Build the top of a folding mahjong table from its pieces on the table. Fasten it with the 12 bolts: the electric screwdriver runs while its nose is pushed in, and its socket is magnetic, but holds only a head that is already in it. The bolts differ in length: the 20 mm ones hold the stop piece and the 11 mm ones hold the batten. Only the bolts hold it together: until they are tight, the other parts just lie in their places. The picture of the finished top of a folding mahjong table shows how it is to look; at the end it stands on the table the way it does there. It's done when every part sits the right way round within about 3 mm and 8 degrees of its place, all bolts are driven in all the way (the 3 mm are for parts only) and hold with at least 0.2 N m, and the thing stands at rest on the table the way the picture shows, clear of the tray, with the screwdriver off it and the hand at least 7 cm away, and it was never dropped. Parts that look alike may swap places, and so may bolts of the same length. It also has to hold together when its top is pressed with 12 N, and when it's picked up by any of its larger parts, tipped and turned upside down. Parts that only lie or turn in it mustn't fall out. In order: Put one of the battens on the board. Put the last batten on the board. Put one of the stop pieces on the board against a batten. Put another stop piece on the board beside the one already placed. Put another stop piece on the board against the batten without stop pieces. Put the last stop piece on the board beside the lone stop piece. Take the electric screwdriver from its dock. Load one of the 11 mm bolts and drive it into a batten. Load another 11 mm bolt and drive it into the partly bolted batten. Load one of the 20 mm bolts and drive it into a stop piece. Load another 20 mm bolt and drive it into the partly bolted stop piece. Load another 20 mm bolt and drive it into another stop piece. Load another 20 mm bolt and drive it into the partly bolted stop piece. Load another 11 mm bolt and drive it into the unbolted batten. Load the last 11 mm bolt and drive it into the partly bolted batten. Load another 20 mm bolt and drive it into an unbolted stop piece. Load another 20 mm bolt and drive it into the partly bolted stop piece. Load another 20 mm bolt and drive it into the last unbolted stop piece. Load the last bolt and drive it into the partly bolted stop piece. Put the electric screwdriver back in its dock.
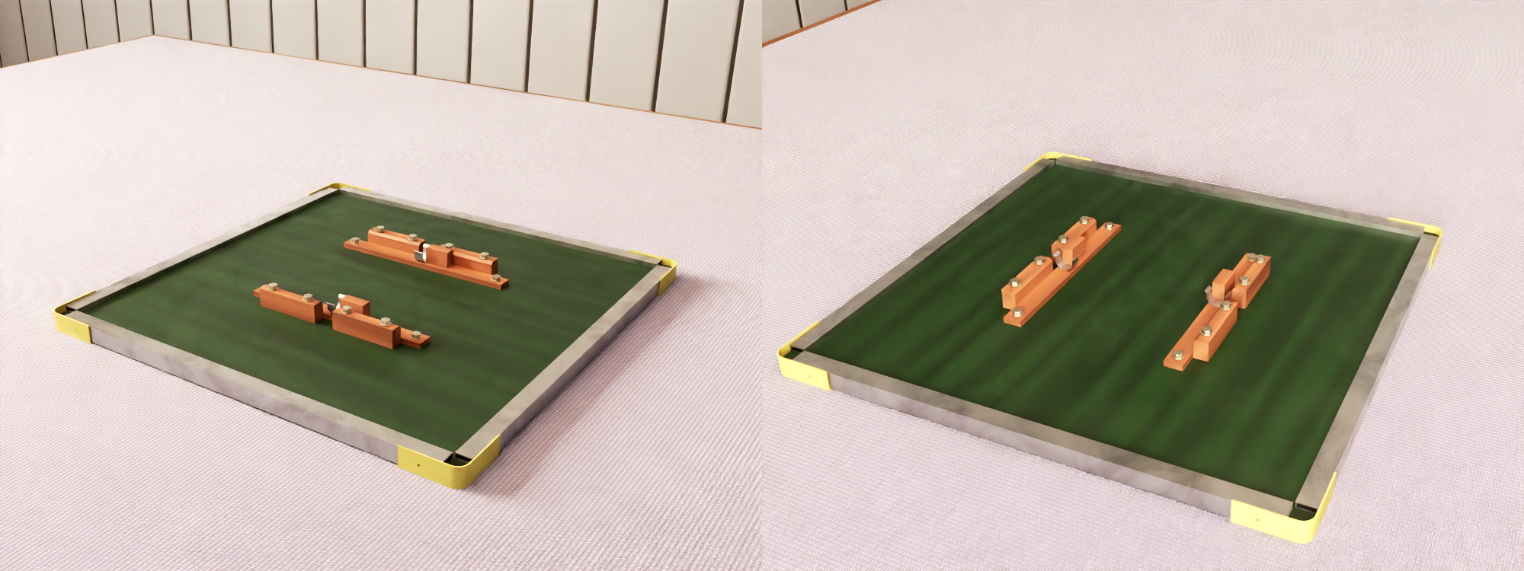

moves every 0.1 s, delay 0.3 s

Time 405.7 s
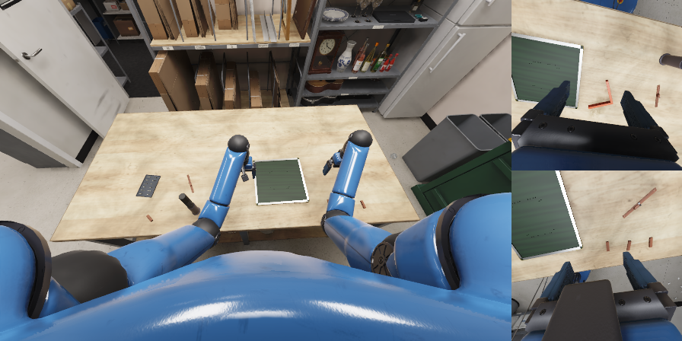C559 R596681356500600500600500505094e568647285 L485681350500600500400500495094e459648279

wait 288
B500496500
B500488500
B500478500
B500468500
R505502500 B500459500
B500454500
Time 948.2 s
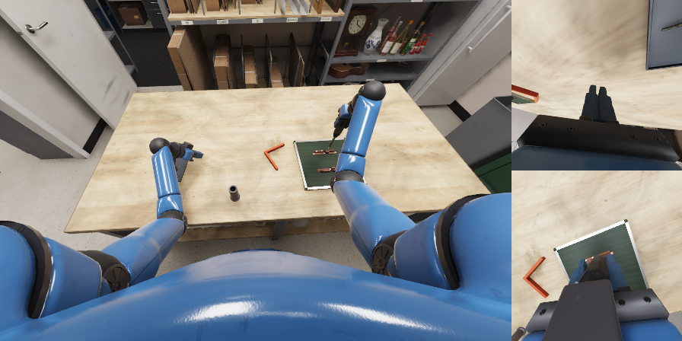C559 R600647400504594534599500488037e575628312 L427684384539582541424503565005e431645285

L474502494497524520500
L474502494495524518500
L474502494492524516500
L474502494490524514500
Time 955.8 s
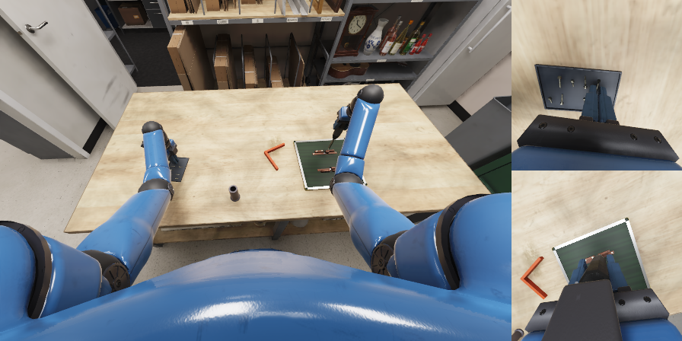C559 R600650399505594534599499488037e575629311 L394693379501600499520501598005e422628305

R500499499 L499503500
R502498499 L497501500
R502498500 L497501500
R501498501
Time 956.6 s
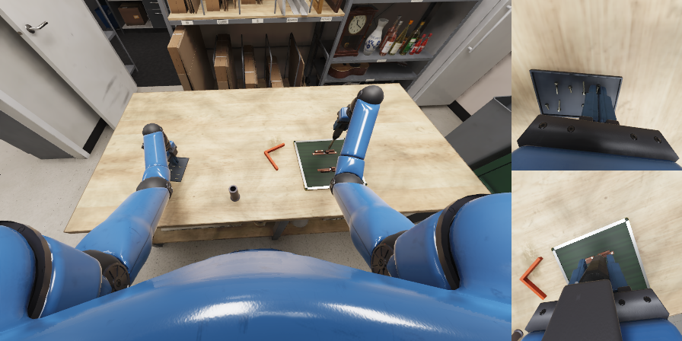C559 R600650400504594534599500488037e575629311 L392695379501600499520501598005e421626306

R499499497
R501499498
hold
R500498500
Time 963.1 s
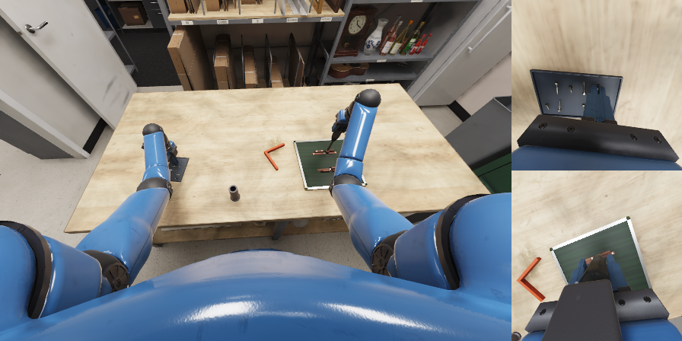C559 R600653399504594534599500488037e574630310 L393695379501600499520501598002e421627306

R500504500 L531484500517484498500
R500504500 L541486498517480494500
L549488497517478490500
R500504500 L552489497515478486500
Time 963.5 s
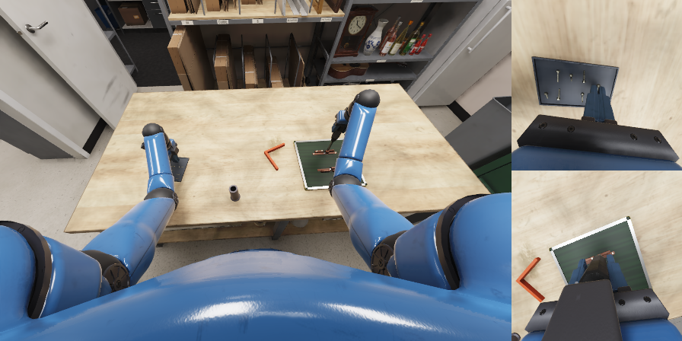C559 R600654400505594534599499488037e574630310 L398689380499599512511489599002e426635298

L554489497512478483500
L554489497510479481500
R500504500 L554490495508481479500
L553490495505482477500
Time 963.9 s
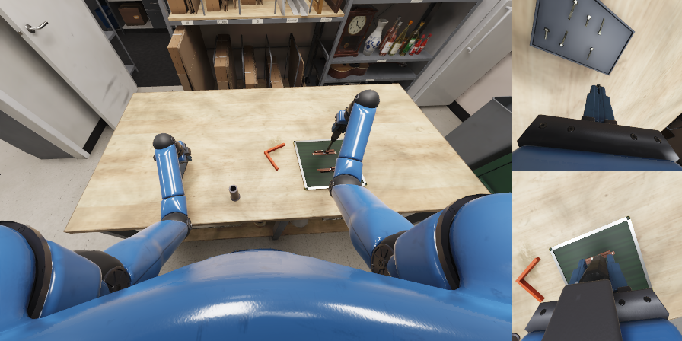C559 R600654400505594534599499488037e574630310 L418683378504593537476465591002e436647282

R500504500 L553490495503482476500
L553489494501483475500
R500504500 L554489493499484474500
L554489494496485474500
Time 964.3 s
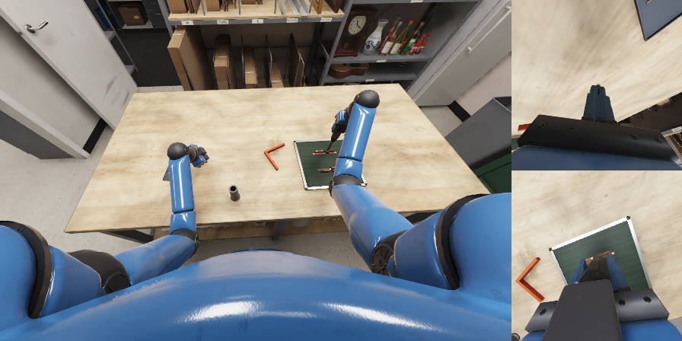C559 R600654400505594534599499488037e574630310 L441679376518584551440469573002e442652271

L553489495494486474500
L553491494492487473500
R500504500 L552494493489488473500
L551499492486488474500
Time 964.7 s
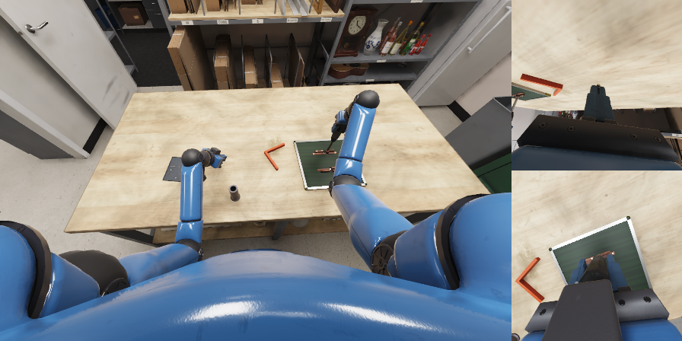C559 R600654400505594534599499488037e574630310 L465674373534575556416498554002e446654264

R500504500 L550503492484489476500
L549506492482489477500
R500504500 L548508493480489478500
L548509493478490479500
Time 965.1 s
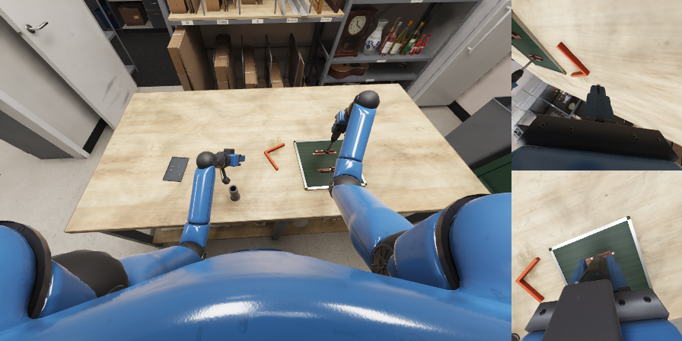C559 R600654400505594534599499488037e574630310 L489671370552567554415540533002e449654262

R500504500 L548508493477490480500
L547509492475489481500
L547508493474489482500
R500504500 L547509493473490483500
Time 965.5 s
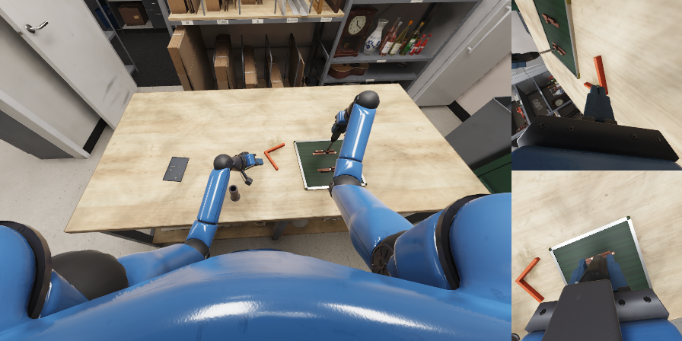C559 R600655400505594534599499488037e574630310 L508674367564562546428569506002e452653265

L546509492472490484500
R500504500 L546509492471489486500
R500504500 L546509492470489488500
L546509492469488489500
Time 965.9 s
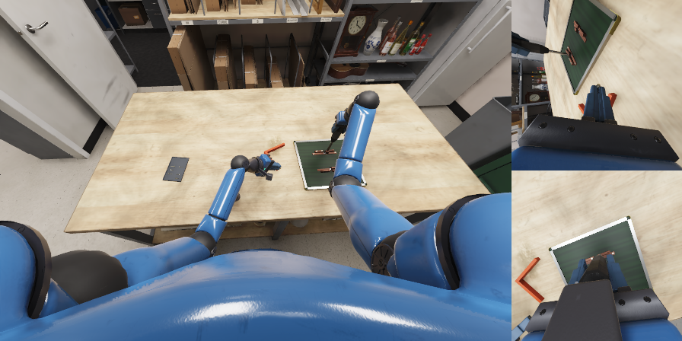C559 R600655400505594534599499488037e574630310 L532678363575557532456581461002e457651270

R500504500 L545509493468488490500
L545509493467488492500
R500504500 L545509492467488494500
L538510493471490496500
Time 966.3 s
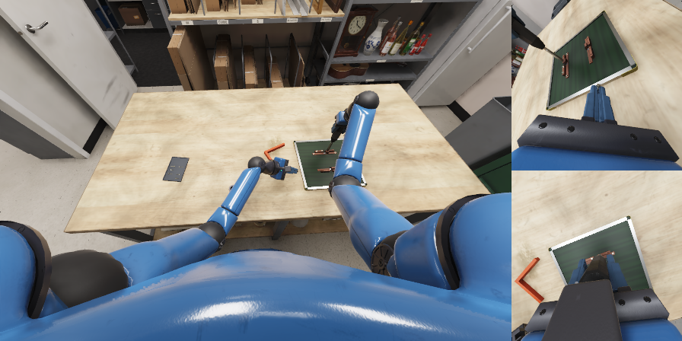C559 R600655400505594534599499488037e574630309 L552682359582554521481559422002e465647277

R500504500 L529510495477492498500
L517510498485494500500
L508510499492497500500
R500504500 L503507500497499500500
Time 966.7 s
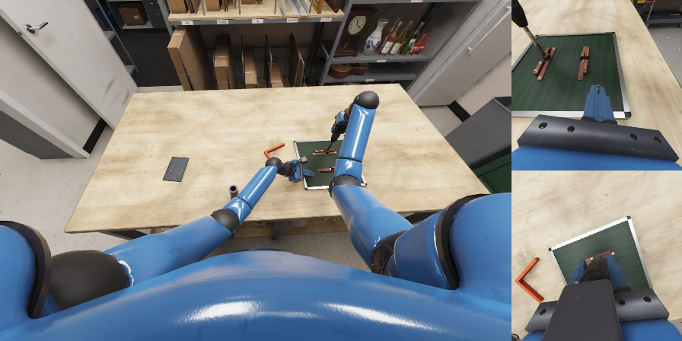C559 R600655400505594534599499488037e574630309 L571686355585553509501516401002e476640286

L501505501
L500504501
L500503501
R500504500 L500504500
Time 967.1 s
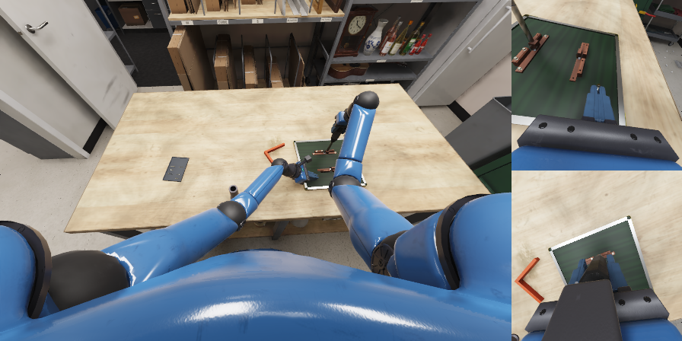C559 R600655400505594534599499488037e574630309 L576690354584553506507501400002e481636290

L500506500
hold
R500505500
hold
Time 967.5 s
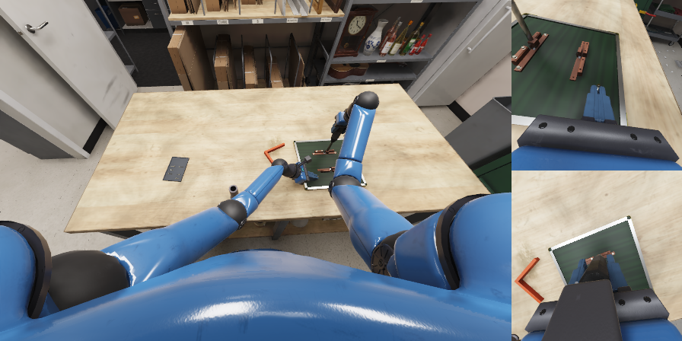C559 R600655400505594534599499488037e574631310 L577691354584553506507501400002e481635291

hold
hold
hold
hold
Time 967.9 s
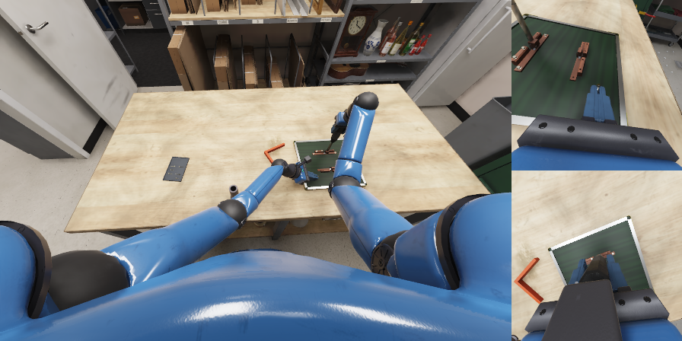C559 R600655400505594534599499488037e574631309 L577691355585553506507501400002e481635291

hold
R500502501
R500499500
R500499500
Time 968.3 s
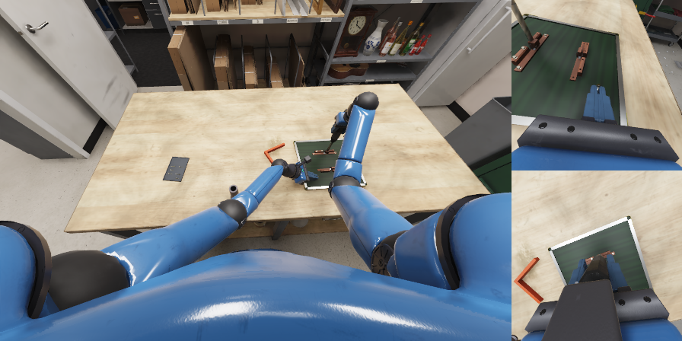C559 R600655400505594535599499488037e574631309 L577691355585553506507501400002e482635291

hold
hold
hold
hold
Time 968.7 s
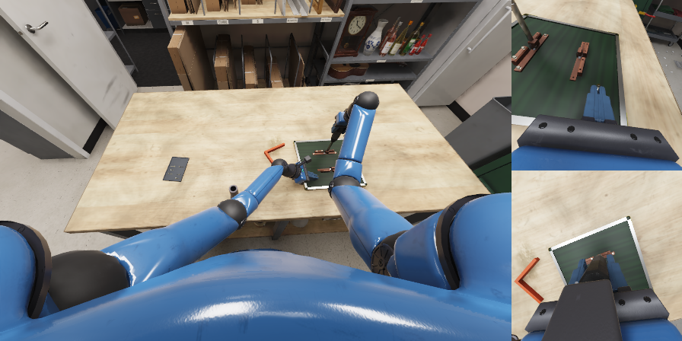C559 R600655400505594534599499488037e574631309 L577691354585553506507501400002e481635291

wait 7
R501499500
R501497500
R500491500
R499485500
R493482500 L499504500
R484481500 L498501500
